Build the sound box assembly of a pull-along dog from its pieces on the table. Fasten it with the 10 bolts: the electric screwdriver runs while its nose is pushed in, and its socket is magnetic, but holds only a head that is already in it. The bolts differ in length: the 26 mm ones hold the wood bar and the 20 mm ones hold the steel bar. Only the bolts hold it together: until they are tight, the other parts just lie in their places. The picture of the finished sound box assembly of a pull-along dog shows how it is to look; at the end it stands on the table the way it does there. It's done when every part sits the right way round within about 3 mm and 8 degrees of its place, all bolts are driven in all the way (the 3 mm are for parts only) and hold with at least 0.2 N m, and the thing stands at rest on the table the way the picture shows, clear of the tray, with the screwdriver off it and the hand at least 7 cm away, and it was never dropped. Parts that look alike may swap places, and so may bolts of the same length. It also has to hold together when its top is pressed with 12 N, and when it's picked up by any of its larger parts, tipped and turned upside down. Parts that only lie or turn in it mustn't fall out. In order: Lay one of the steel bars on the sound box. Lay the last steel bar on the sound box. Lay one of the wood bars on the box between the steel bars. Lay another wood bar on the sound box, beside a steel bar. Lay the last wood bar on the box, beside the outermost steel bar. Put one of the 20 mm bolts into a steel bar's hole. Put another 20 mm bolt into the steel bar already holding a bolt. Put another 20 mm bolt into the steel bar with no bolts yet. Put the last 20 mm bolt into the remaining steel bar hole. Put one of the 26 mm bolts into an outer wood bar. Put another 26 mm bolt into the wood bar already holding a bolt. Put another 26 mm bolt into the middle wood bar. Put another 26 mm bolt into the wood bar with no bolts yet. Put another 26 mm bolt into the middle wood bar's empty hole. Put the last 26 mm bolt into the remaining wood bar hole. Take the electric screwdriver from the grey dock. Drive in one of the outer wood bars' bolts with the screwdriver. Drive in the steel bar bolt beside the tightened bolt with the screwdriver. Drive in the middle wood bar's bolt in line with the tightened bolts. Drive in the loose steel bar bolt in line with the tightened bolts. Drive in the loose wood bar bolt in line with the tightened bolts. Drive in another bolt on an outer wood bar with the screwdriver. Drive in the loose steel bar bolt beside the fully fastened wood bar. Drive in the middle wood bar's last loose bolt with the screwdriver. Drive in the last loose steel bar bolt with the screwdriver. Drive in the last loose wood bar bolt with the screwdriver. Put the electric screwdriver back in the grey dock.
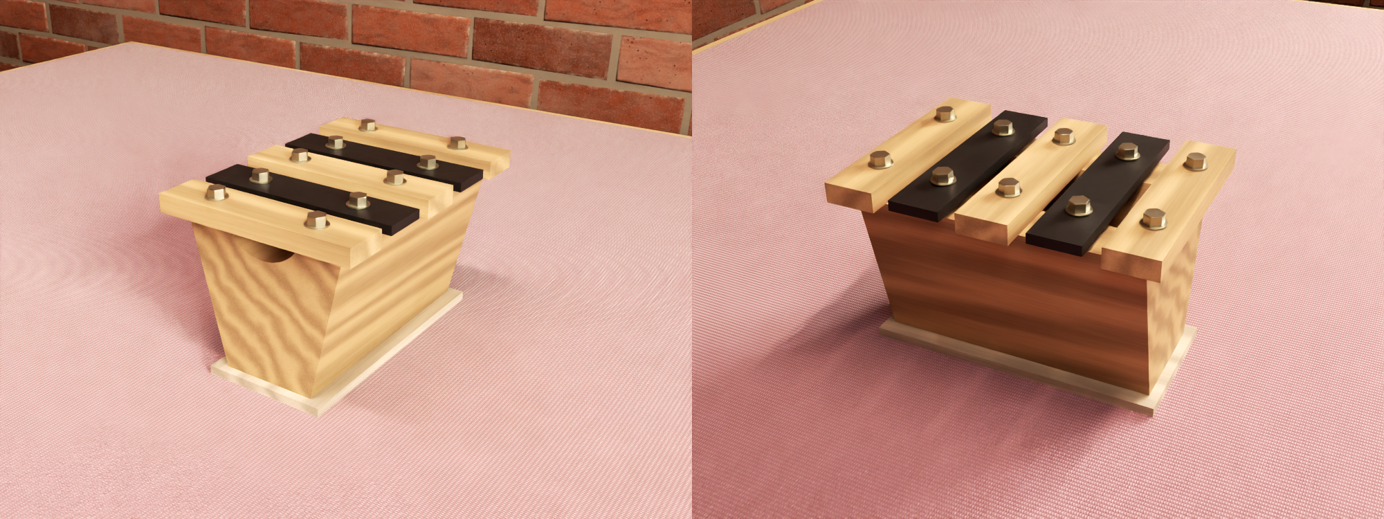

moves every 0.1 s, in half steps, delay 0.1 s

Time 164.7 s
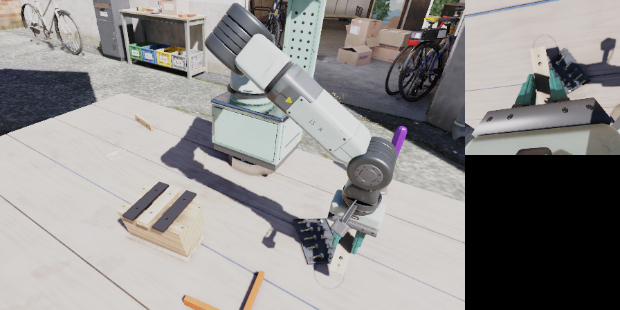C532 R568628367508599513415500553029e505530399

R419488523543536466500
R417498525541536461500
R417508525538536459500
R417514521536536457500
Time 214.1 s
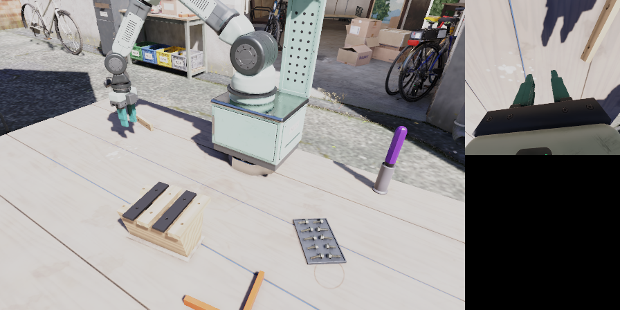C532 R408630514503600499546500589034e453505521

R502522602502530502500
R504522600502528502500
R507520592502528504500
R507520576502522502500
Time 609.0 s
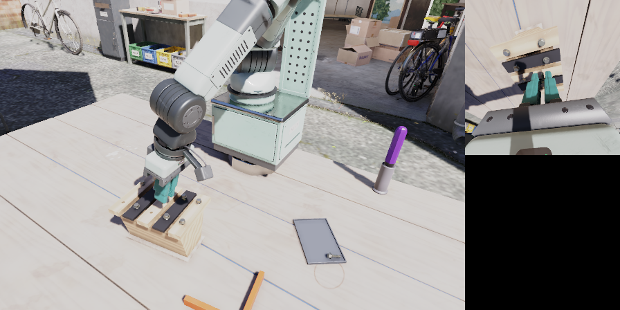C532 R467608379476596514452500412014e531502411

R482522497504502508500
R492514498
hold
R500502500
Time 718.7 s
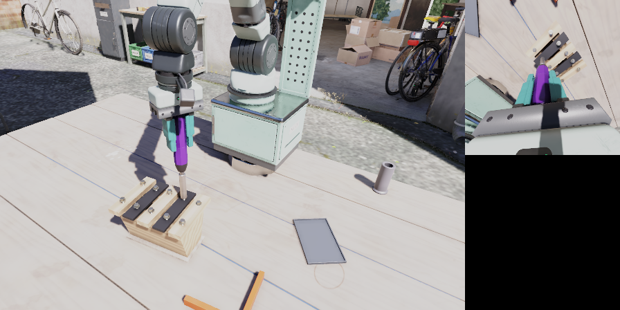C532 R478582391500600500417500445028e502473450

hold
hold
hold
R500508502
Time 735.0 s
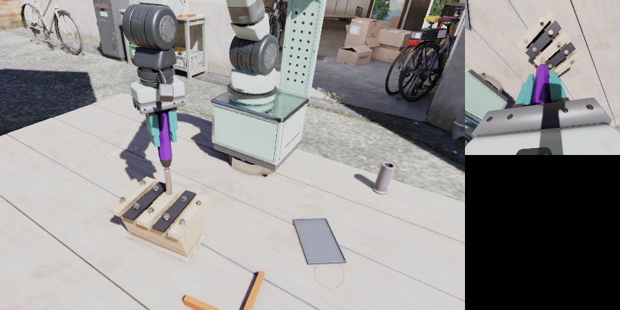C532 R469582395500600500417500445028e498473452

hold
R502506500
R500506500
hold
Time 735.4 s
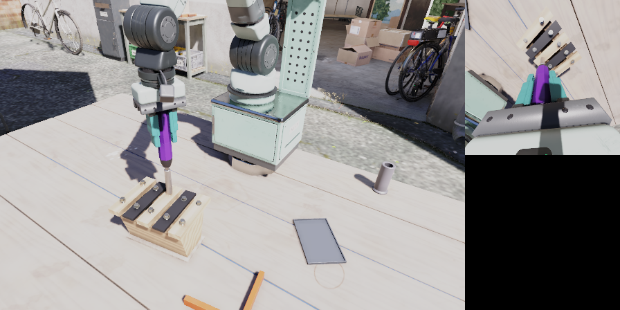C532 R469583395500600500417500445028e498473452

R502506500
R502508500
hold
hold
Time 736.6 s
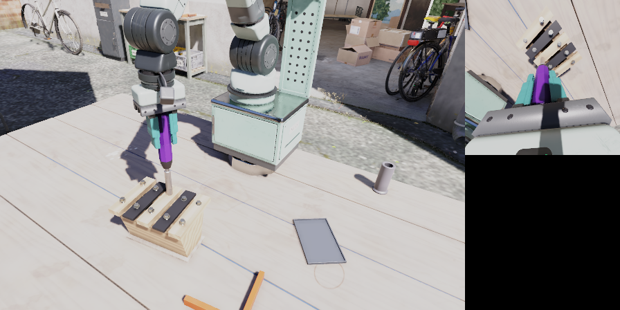C532 R469584395500600500417500445028e498473451

hold
hold
hold
R502506498
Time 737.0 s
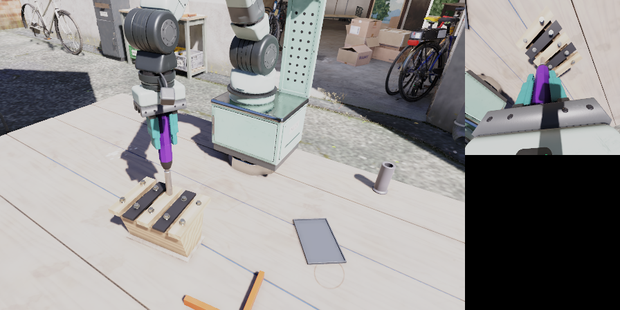C532 R469584395500600500417500445029e498473451

hold
hold
R500506500498500498500
hold
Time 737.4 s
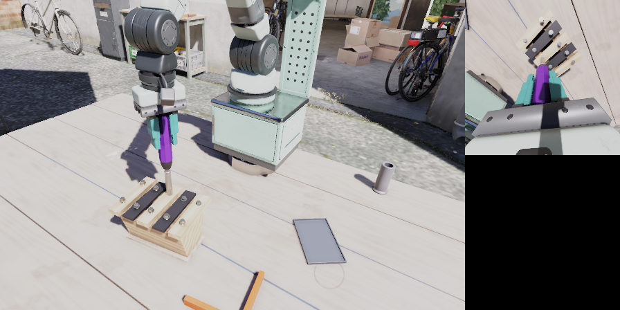C532 R469584395500600500417500445029e498473451

hold
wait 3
R502504498
R502500498
R502494498
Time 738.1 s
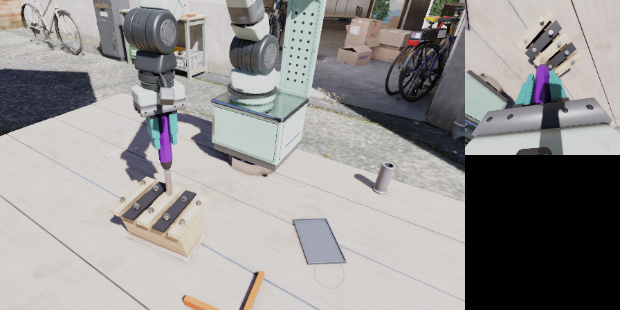C532 R469584395500600500417500445029e498473451

R502486500
R502482500
R500474500
R488478504
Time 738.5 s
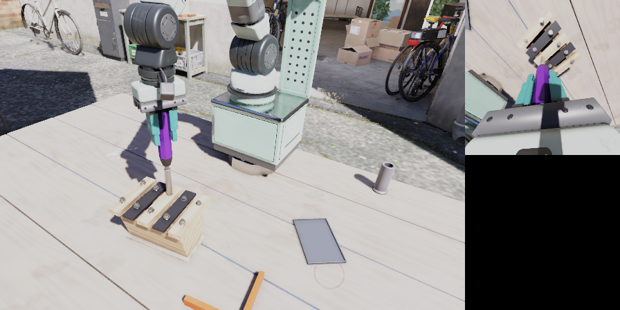C532 R469581395500600499417500445029e499472452

R474484509
R461492515
R455498518
R463502515
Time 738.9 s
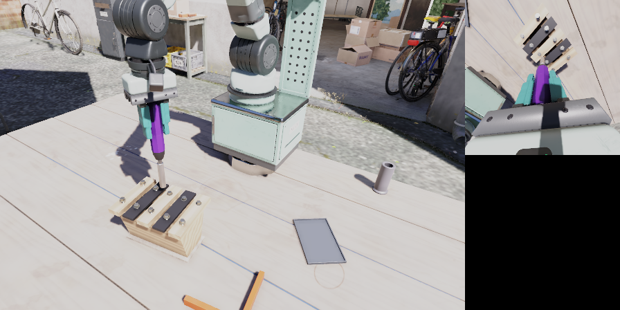C532 R463579397501600499417500445029e498472454

R478504509
R492502504
hold
hold
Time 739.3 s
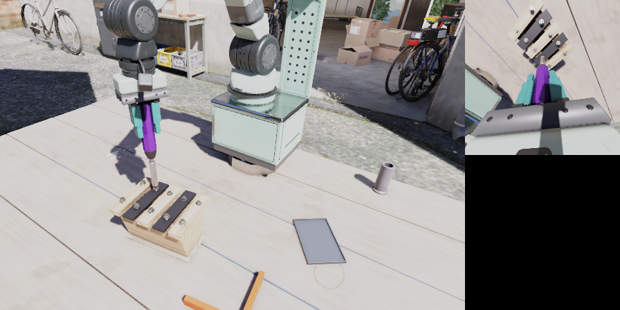C532 R459579399500600499417500445029e496473454

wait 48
R500500500
R500504500
R500506500
R500506500
R500504502
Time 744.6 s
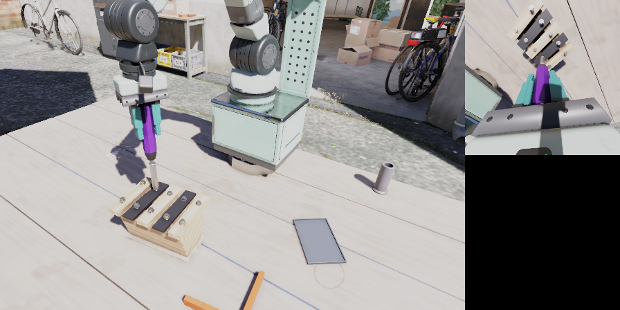C532 R459581399500600499417500445029e495473454

hold
R500502504
R500504504
hold
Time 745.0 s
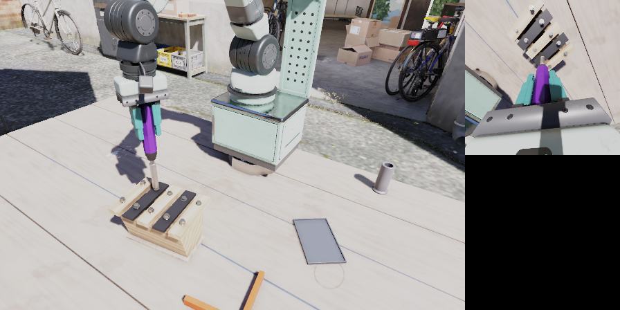C532 R459581400501600499417500445029e495473454

hold
R500506502
hold
hold
hold
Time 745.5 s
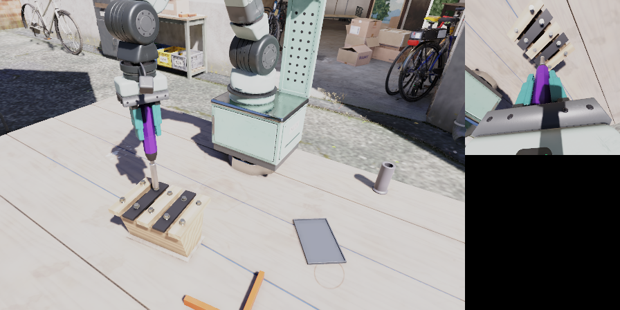C532 R459581400501600498417500445029e495473454

R500506502
hold
R500508502
hold
R500508502
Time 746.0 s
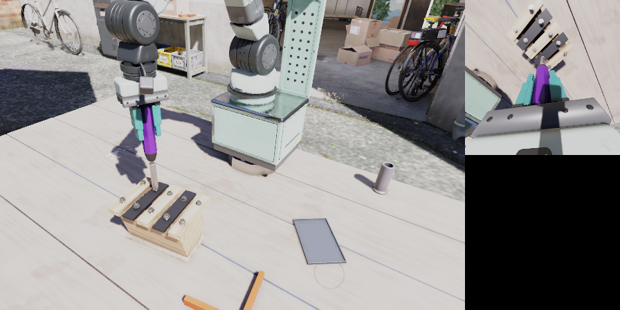C532 R459581400499600499416499445029e495473454

hold
R502508498
hold
R500504500
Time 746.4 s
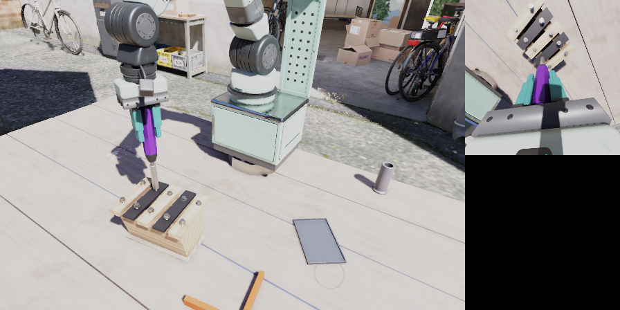C532 R459582400501600499417500445028e495473454

hold
R500506500
hold
hold
hold
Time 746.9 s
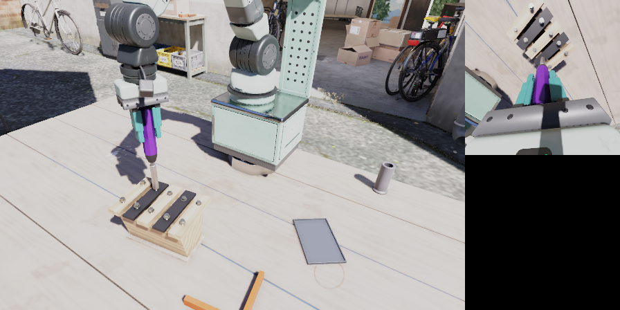C532 R459582400501600499417500445028e495473453

R500506502
hold
hold
R500506500
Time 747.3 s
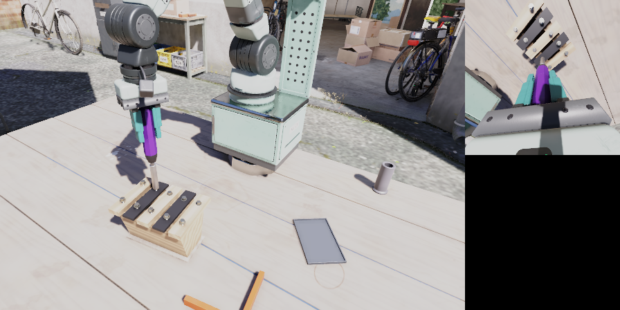C532 R459583400501600499417500445028e495473453

R502508500
hold
hold
R500508502
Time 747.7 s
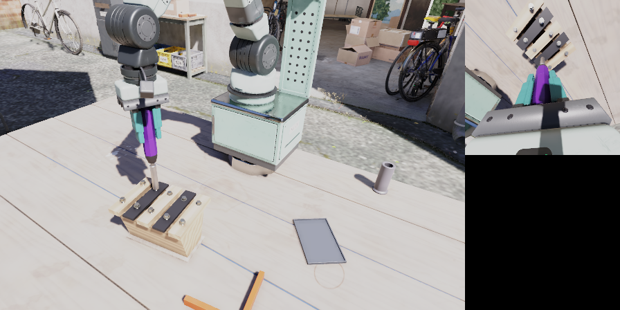C532 R459583400500600499417500445028e495473453

hold
hold
hold
R500508500
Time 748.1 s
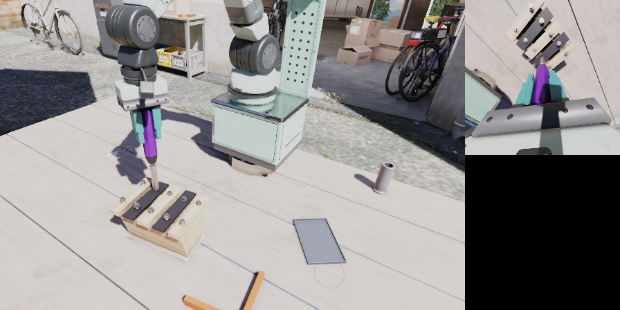C532 R459583400500600499417500445028e495473453

hold
hold
R500506502
hold
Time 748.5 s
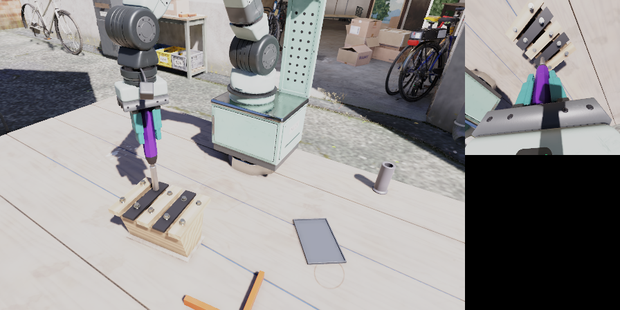C532 R459583400501600499417500445028e494474453

R500508502
hold
hold
hold
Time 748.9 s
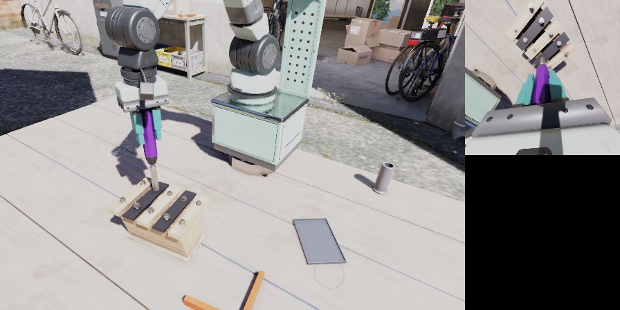C532 R459584400501600499417500445028e494474453

R500508502
hold
hold
hold
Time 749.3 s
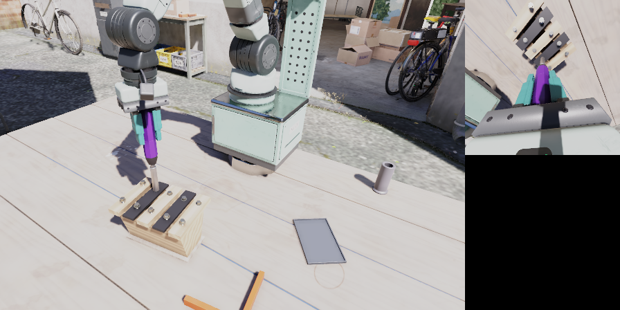C532 R459584400501600499417500445028e494474453

R500508502
hold
hold
R500506502
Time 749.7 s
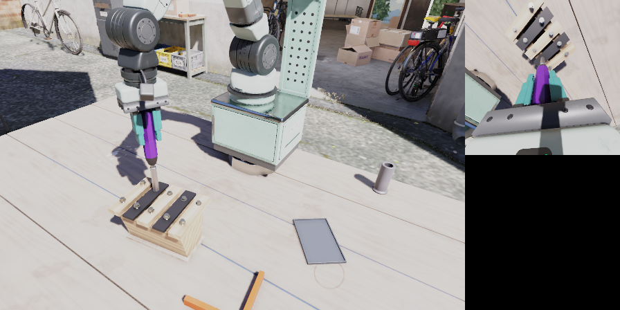C532 R459584400501600499417500445028e494474453

hold
hold
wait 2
R500504502
R500502502
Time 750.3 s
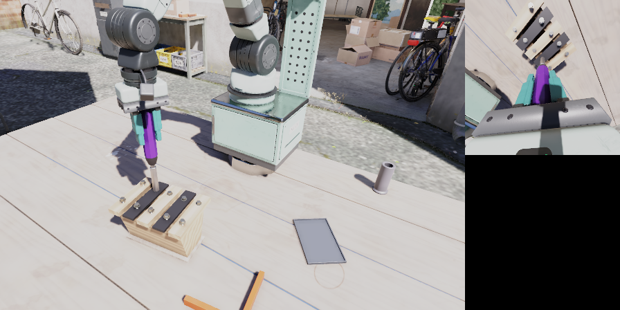C532 R459584400501600499417500445028e494474453

R500496502
R500490502
R500484502
R500474500
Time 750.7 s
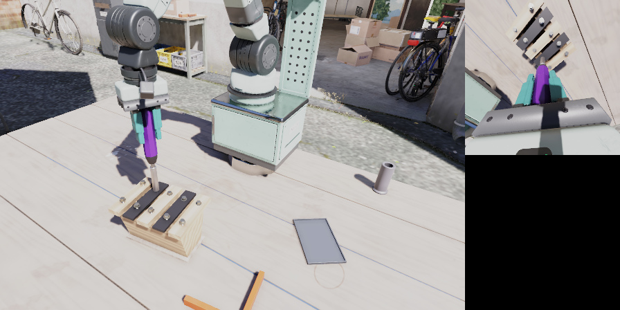C532 R459583400501600498417500445028e495473454

R496474502
R486480503
R474488511
R461494517
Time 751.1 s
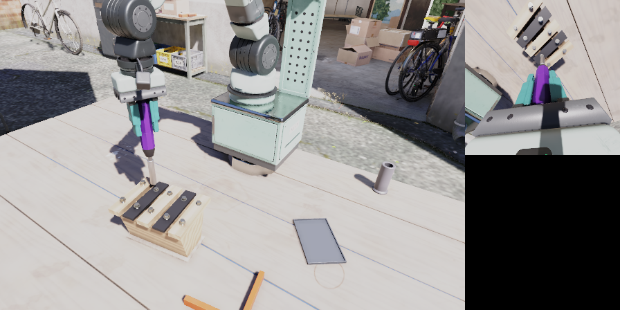C532 R457579401500600499417500445028e496472455

R459498519
R470502513
R484502505
hold
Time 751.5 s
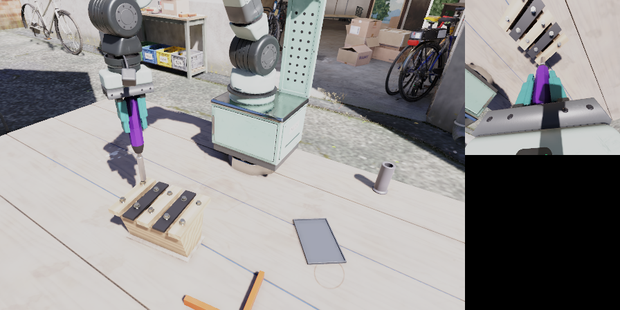C532 R450579404501600499417500445028e493473456

hold
hold
hold
R500500500
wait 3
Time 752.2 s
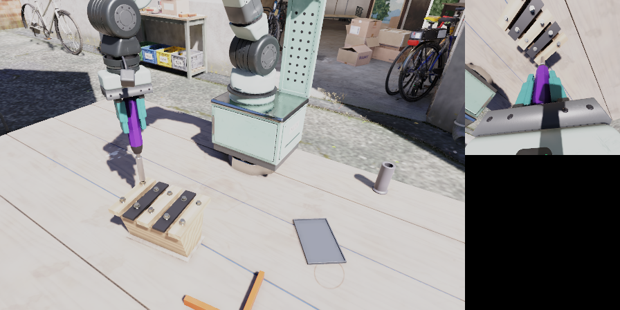C532 R450579404500600499417500445028e492473455

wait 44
R500502500
R500506500
R500506500
R500504500
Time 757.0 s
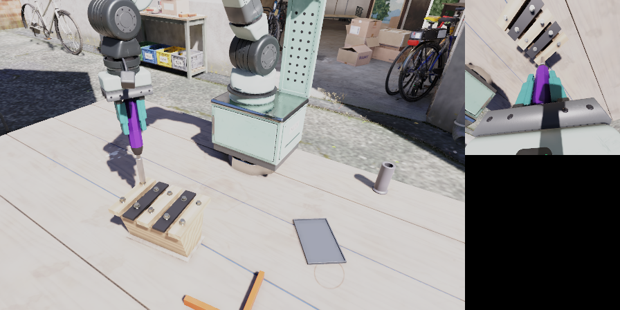C532 R450580404500600499417500445028e492473455

R500504500
hold
R498506500
hold
hold
